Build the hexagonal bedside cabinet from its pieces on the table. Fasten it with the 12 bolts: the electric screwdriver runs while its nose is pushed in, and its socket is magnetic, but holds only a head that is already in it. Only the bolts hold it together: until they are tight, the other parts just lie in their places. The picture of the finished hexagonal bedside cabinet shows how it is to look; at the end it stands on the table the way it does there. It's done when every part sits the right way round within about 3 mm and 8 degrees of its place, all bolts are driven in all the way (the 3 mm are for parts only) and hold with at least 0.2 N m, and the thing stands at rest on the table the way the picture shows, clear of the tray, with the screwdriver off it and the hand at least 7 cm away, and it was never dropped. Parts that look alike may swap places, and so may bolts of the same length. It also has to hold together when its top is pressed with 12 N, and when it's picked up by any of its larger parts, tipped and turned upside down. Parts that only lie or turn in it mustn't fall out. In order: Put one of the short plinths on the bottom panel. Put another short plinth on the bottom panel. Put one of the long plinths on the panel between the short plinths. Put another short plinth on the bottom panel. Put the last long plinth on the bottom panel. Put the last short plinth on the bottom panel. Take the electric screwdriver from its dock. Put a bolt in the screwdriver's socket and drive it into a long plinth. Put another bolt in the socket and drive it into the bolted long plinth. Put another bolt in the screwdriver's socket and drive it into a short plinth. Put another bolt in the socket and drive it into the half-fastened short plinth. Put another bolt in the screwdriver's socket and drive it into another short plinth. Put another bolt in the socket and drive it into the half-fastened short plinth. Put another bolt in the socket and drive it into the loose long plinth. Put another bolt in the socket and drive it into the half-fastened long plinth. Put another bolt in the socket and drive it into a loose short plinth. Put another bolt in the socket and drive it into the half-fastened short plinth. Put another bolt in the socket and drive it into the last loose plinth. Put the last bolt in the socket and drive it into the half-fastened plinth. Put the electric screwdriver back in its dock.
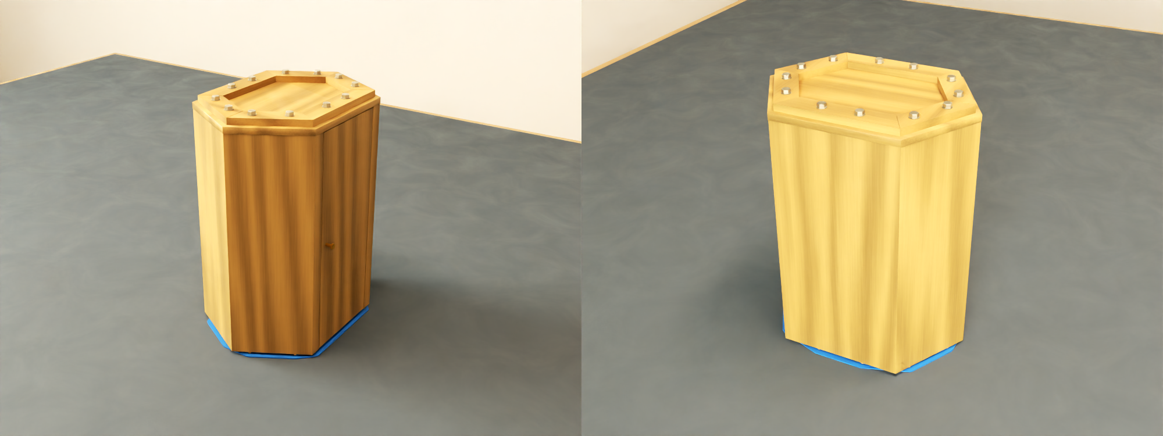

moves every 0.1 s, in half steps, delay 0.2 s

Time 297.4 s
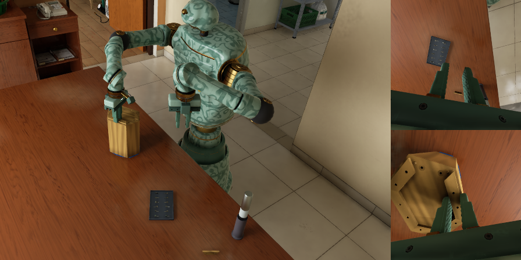C538 R437733555500600501461500408015e430675627 L507700509500600500599500513024e574671502

hold
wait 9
R503502500500500500514
R503500500500500500508
R500500500
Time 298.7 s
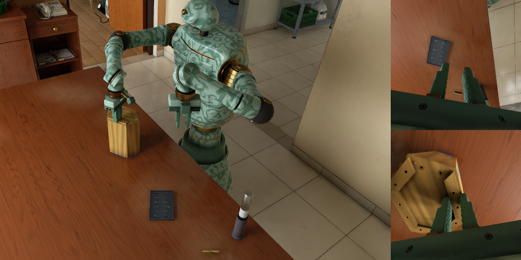C538 R437733555500600501461501408015e430675627 L507700509500600500599500513024e574671502

R500498500
hold
hold
hold
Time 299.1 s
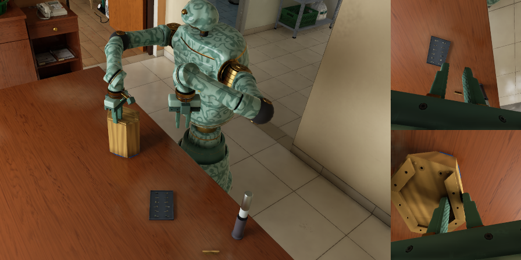C538 R437733555500600501461501408023e430674627 L507700508500600500599500513024e574671502

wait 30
R499494502
R499484502
R499460502
R500438503e503470503
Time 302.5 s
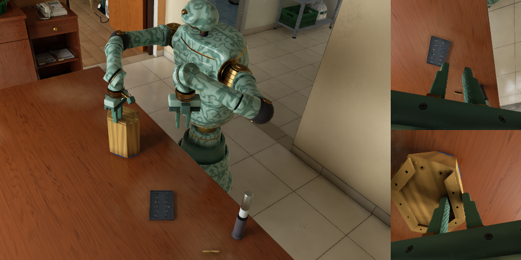C538 R437732555500600501461501408023e430674627 L507700508500600500599500513024e574671502

R503422505
R507418511
R517432533
R527456554
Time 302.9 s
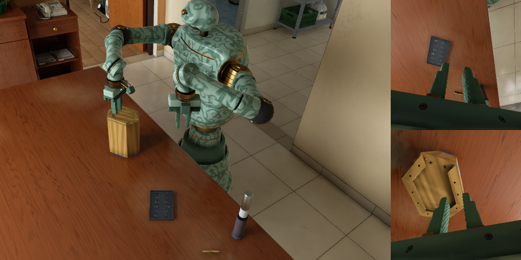C538 R437719556500600501461500408023e431668628 L507700508500600500599500513024e574671502

R524474555
R518484541500500500500
R510492522
hold
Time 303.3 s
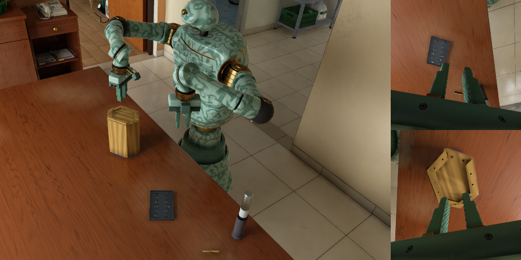C538 R442710565499600500461500408023e428661635 L506700509500600500599500513024e574671502

hold
hold
hold
hold
hold
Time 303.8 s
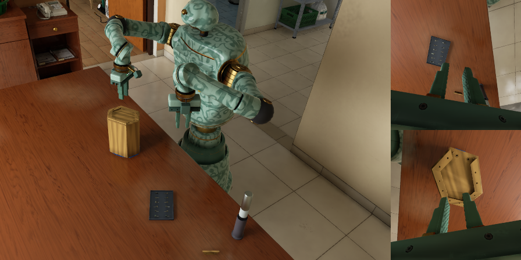C538 R443709567499600500461500408023e426660637 L507700509500600500599500513024e574671502

B500504501
B501509502
B502516504
B502522506
B503528507
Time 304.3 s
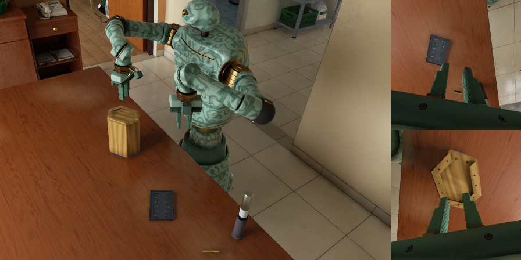C538 R444709565499600500461500408023e427661635 L508699507500600500599500513024e575671501

B503534508
B503539509
B504544510
B505549512
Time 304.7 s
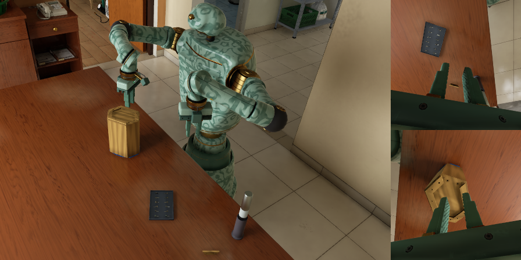C538 R452710552500600500463500407023e433661623 L518699495500600500599500515024e584671491

B505553513
B505556514
B505559514
B505561514
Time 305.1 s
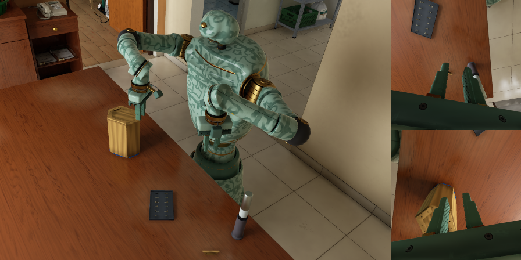C538 R467710530499600500467500406023e445661602 L534700476500600500598500519024e599671476

B505563515
B506564516
B506564516
B505563515
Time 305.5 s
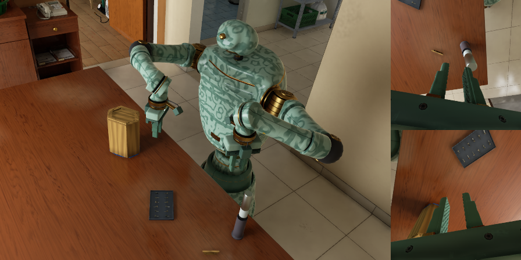C538 R486710505499600500471500404023e460661576 L555700454500600500597500523024e620671456

B505562515
B505560514
B505558514
B505555513
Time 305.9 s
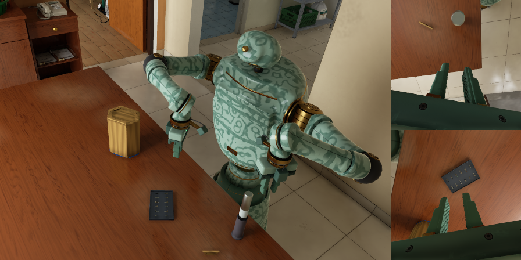C538 R506709480499600500475500403023e477661550 L578700432500600500596500528024e642671437

B505551512
B504546511
B504542510
B503537509
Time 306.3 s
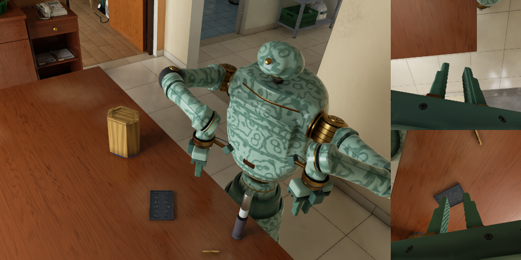C538 R524710459499600500479500402023e493661527 L597700414499600500595500531024e662671421

B503531508
B502525506
B502519505
B501513503
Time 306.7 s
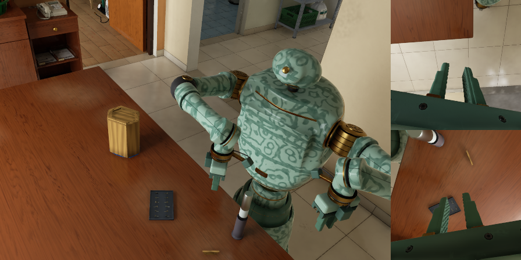C538 R536709446499600500481500402023e504661512 L611700402499600500594500534024e676671411

B501506502
hold
hold
hold
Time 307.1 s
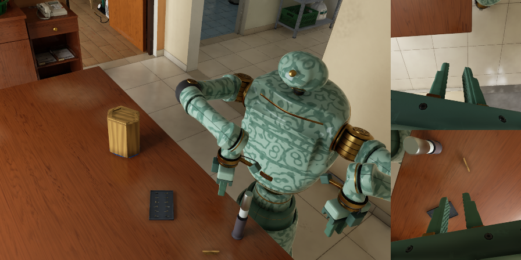C538 R540709442499600500482500402023e509661507 L615700399499600500594500534024e682671407

hold
hold
hold
hold
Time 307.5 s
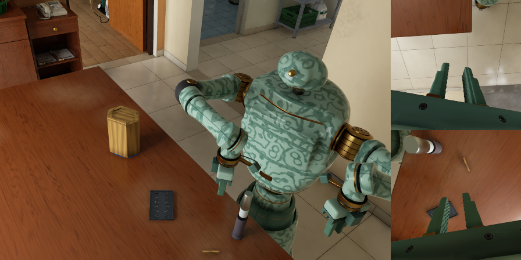C538 R540710442499600500482500402023e509661507 L615700399500600500594500534024e682671407

hold
hold
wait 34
R500502497500500500494
R500506487500498500500
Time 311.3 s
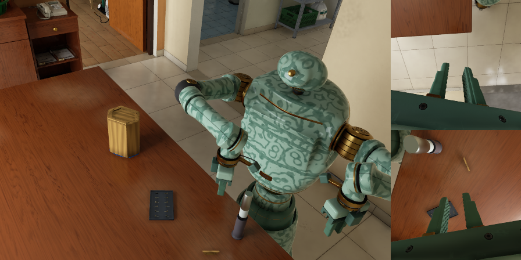C538 R540710442499600500482500402023e509661507 L615700399500600500594500534024e682671407

R500516472500496500500
R502532452500494500500
R502552442500492500500
R500572448500490500500
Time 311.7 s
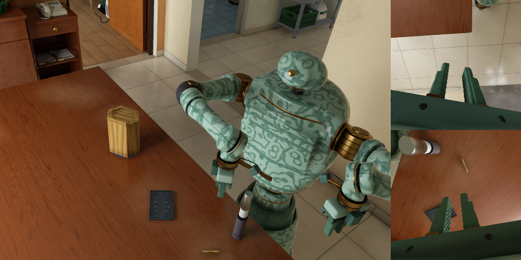C538 R540711439499600500483500401017e510661505 L615700399500600500594500534024e682671407

R498584459497490500500
R499590470497490500500
R499592476497490500500
R500592479500490500500
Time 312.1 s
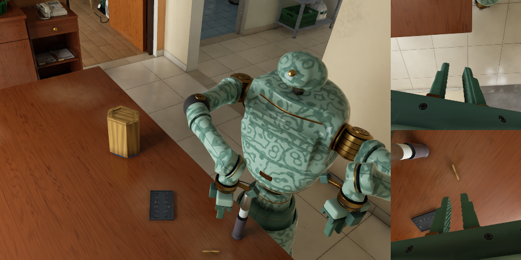C538 R540725428500600501490501401017e517670497 L615700399500600500594500534024e682671407

R498592477500490500500
R501590477497490500500
R502588476497490500500
R501584477500490500500
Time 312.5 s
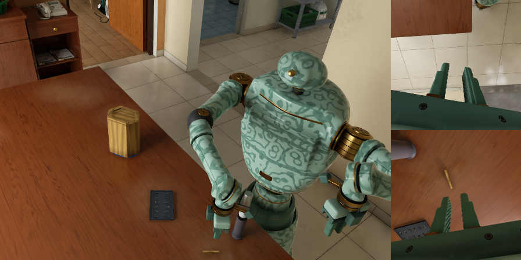C538 R539745423500600501497501400017e522682492 L615700399500600500594500534024e682671407

R501574480500490500500
R500554487
R501532493497496500500
R500514497
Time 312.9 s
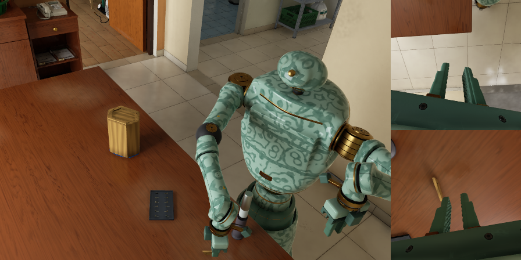C538 R540762418500600501505501400017e531693488 L615700399500600500594500534024e682671407

hold
hold
hold
hold
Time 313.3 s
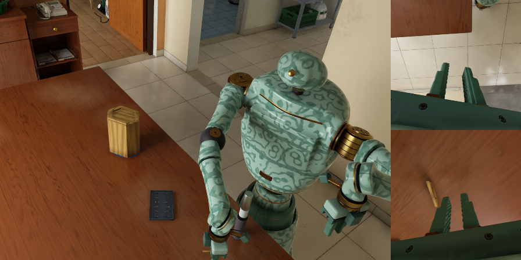C538 R540767417500600500506500400017e533696488 L615700399500600500594500534024e682671407

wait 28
R500498503500500500496
R501502508
R499506517
R499514533500502500500
R497522544
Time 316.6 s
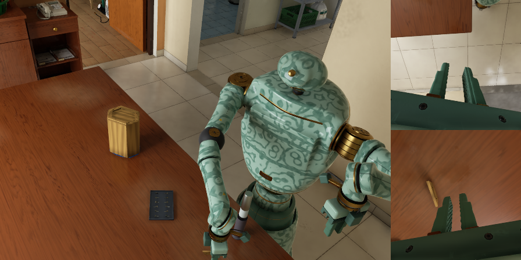C538 R540767418500600500506500400013e532696488 L615700399500600500594500534024e682671407

R497528550500502500500e448518534
R497530544
R500530528
R500528513
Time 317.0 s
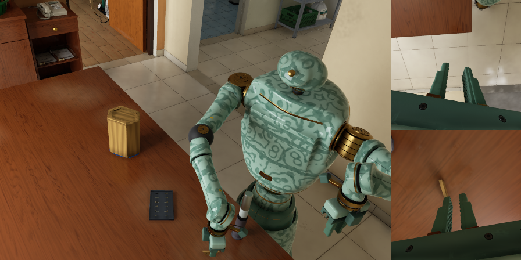C538 R539771426500600500505500400013e522697494 L615700399500600500594500534024e682671407

R502524507
R502518504
R500508506
R501502508
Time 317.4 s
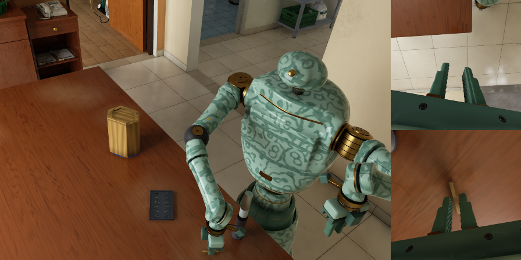C538 R539777430500600500505500400013e520701496 L615700399500600500594500534024e682671407

R499500510
R499500510
R498500509
R499498507
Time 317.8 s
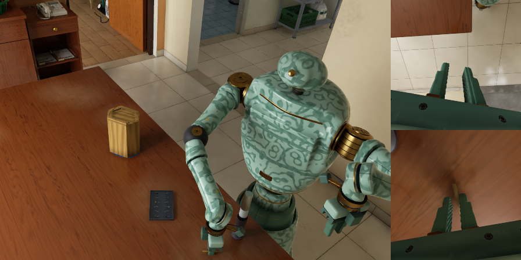C538 R539779431500600500505500400013e519702497 L615700399500600500594500534024e682671407

R499500504
R500502503500500500505
R500506500
R500506500500500500509
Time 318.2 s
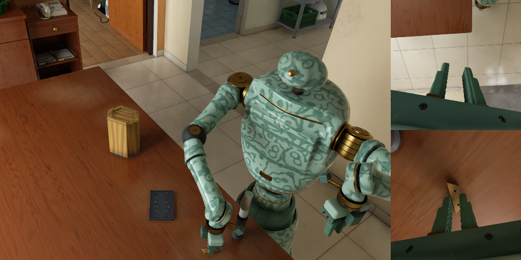C538 R539779433500600500505500400013e517702498 L615700399500600500594500534024e682671407

R502508501
R500508503500500500511
R500506503
R500504503
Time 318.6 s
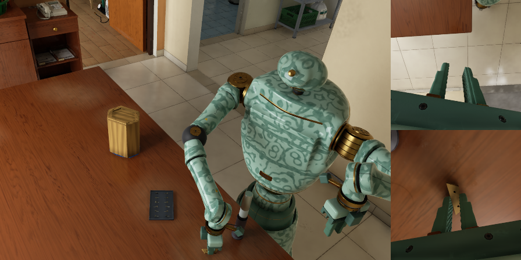C538 R539780433500600500505500400022e518703498 L615700399500600500594500534024e682671407

hold
hold
R502498501500500500484
hold
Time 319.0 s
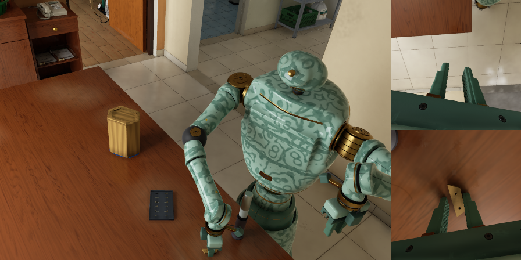C538 R539782433500600500505500400024e518703498 L615700399500600500594500534024e682671407

hold
hold
hold
hold
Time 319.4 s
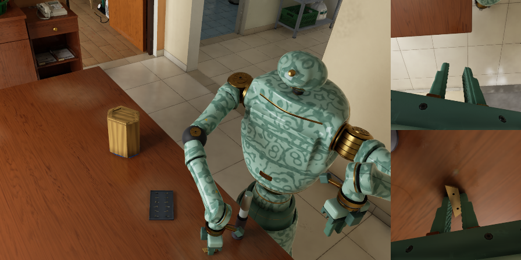C538 R539781433500600500505500400016e518703498 L615700399500600500594500534024e682671407

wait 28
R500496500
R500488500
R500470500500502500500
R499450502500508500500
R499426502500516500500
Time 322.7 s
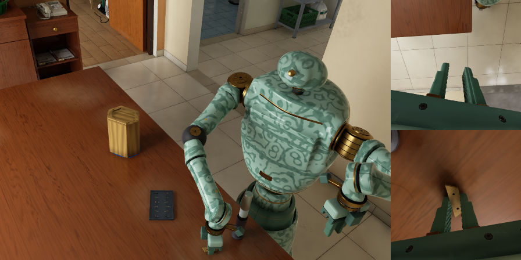C538 R539780433500600500505500400016e518703498 L615700399500600500594500534024e682671407

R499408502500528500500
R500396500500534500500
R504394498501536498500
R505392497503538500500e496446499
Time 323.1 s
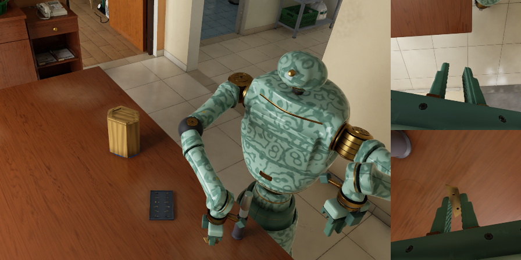C538 R539763433500600500490500401016e514694499 L615700399500600500594500534024e682671407

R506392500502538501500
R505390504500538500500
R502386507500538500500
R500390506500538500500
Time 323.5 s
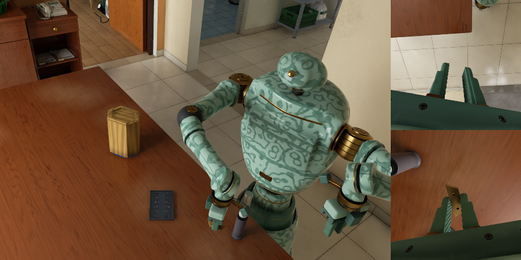C538 R540741433500600500463500407016e512682499 L615700399500600500594500534024e682671407

R498396499501536498500
R483426520501536498500
R460464560502538501500
R441492589500538500500
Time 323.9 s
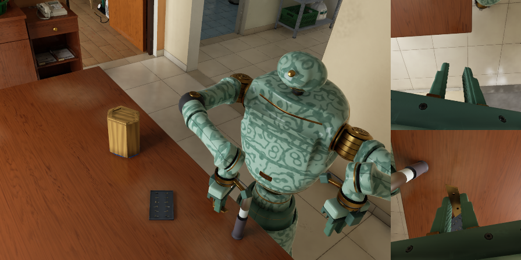C538 R539718433500600500439500421016e513669500 L615700399500600500594500534024e682671407

R434502594500538500500e428514586
R435506592503536500500
R437510591503536500500
R438510589503538500500
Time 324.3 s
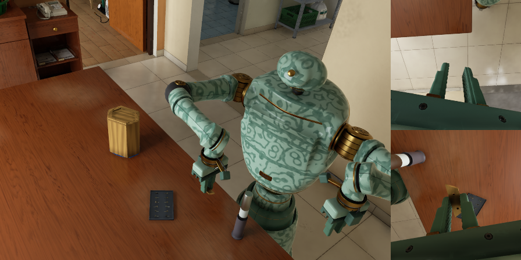C538 R527716451500600499420499440016e500667515 L615699399500600500594500534024e682671407

R435508586500538500500
R436506588500538500500
R441508592503538500500
R441508594503536500500
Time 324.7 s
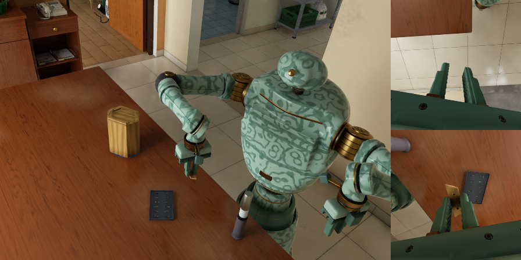C538 R514718469500600499406500465016e490670534 L615700399500600500594500534024e682671407

R437508593502536501500
R434510594500538500500
R434512596500538500500
R434512594502536501500
